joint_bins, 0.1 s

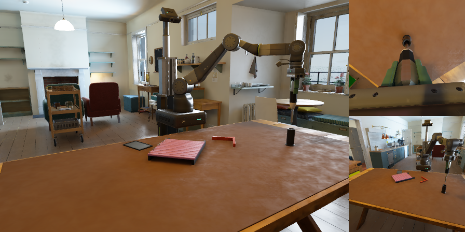R joints -30 58 33 0 89 156, 701 289 300, 1 0 -100, -81 59 -1, 33. Torso joints 490. Base. Camera 1463 -921 415, -84 51 -19, 52 85 -1

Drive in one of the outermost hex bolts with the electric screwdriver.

128 128 128 128 128 128 1 128 128 128 128
